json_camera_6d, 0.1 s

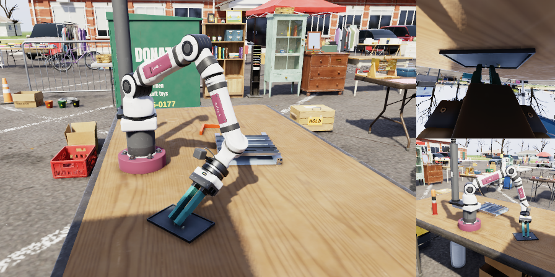R -78 198 776, -62 75 -25, 61 26 -75, 17. Camera 455, 0 -95 -32
{"arm": {"position": [-0.078, 0.198, 0.776], "rotation": [0.499, 0.614, 0.612, 0.607, 0.256, -0.752], "gripper": 0.017}}

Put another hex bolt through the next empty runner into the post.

{"arm": {"position": [-0.079, 0.197, 0.775], "rotation": [0.631, 0.415, 0.656, 0.609, 0.260, -0.750], "gripper": 0.017}}
